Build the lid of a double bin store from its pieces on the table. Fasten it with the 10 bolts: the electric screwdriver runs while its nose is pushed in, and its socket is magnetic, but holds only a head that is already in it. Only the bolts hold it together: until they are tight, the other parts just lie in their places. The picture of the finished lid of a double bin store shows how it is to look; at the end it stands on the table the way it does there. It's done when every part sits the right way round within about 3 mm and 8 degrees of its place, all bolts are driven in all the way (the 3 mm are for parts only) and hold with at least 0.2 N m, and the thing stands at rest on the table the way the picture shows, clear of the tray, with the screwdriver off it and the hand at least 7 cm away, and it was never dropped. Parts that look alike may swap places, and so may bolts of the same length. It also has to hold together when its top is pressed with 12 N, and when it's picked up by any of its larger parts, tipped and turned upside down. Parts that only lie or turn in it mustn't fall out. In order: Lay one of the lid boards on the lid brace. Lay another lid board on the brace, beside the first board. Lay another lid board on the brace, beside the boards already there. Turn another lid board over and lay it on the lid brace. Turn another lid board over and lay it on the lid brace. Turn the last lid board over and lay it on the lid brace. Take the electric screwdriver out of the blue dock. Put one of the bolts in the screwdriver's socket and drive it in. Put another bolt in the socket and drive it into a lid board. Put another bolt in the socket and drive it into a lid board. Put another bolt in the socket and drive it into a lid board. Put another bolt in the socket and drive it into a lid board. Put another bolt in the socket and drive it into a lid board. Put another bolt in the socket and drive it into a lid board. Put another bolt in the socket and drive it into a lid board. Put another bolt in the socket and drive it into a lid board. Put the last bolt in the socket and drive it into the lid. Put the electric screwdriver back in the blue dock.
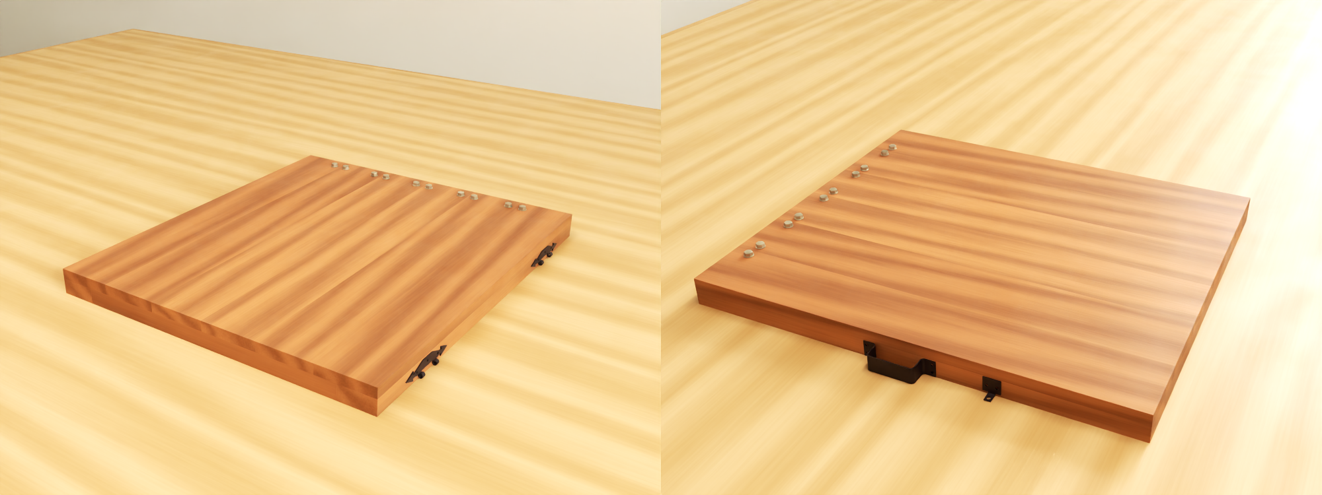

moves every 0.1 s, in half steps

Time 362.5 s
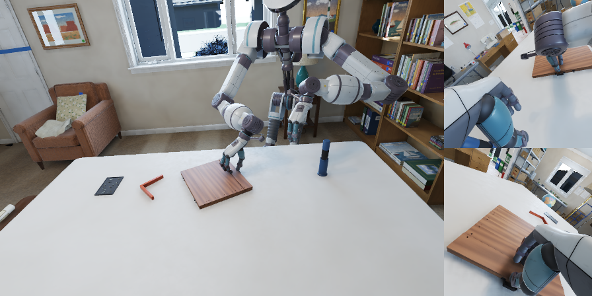C529 R500679513496600499406496465024t522537652i530579653m506585654e490630633 L580645526500600501553499585046t522476653i530409654m506408655e708607561

Rt499491501i500508501m500502500
Rt499490501i500509501m500503500
Rt499491501i500507501
hold
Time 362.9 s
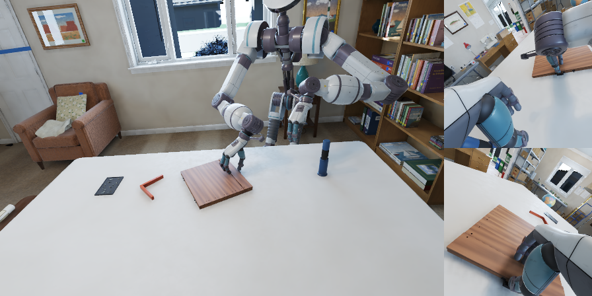C529 R500679513496600499406496465039t521528653i530587654m506588654e490630633 L580645526500600501553499585046t522476653i530409654m506408655e708607561

Rt501500500
Rt501498500i500506500m500503500
hold
Ri499506500
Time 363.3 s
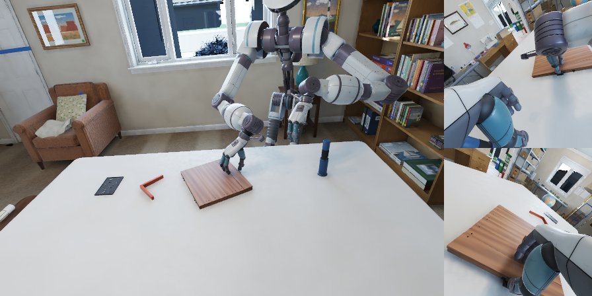C529 R500679513496600499406496465045t521526653i530592654m506590654e490630633 L580645526500600501553499585046t522476653i530409654m506408655e708607561

R500500500
R500500502497496505500
R503500505495488515500i500500501
R503500505494486518500i501497500
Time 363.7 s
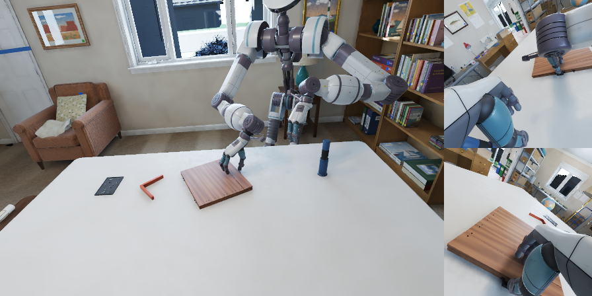C529 R500679514491600497408490462047t521525653i529595655m506591654e489631635 L580645526500600501553499585046t522476653i530409654m506408655e708607561

R500500500
R494502499
R493500497i500499500
R493500497
